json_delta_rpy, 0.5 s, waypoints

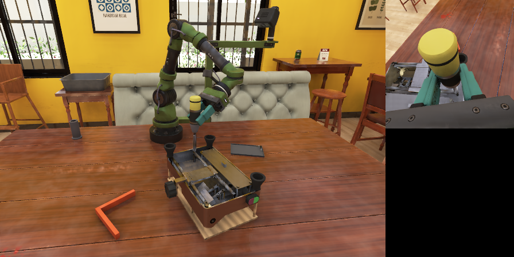R 352 100 238, 41 -71 -57, -86 -50 0, 37. Camera 1075 -5 535, -90 12 -42, 13 99 1

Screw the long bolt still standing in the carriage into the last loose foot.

{"arm": {"position": {"x": -2.2, "y": -1.7, "z": 0.0}, "rotation": {"roll": 0.0, "pitch": 0.3, "yaw": 19.9}, "grip": 0.29}}
